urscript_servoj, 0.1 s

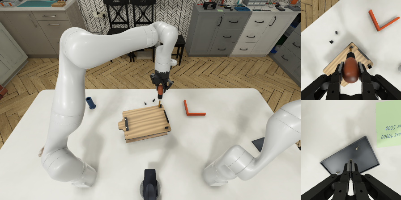R joints -53 38 19 110 -21 35 71, 229 -721 806, 0 0 -100, -25 -97 0, 2. L joints 38 37 -13 64 8 80 -17, 458 -65 1025, 1 -1 -100, -54 -84 0, 34. Camera -84 -1 1581, 63 -1 -77, -1 -100 0
servoj([-0.9323, 0.6709, 0.3337, 1.9239, -0.3602, 0.6038, 1.2398]) # right
rq_move(250) # right
servoj([0.6652, 0.6387, -0.2318, 1.1102, 0.1430, 1.3923, -0.3024]) # left
rq_move(154) # left

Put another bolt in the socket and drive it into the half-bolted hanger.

rq_move(255) # right
servoj([0.6650, 0.6434, -0.2317, 1.1218, 0.1439, 1.3828, -0.3025]) # left
rq_move(254) # left
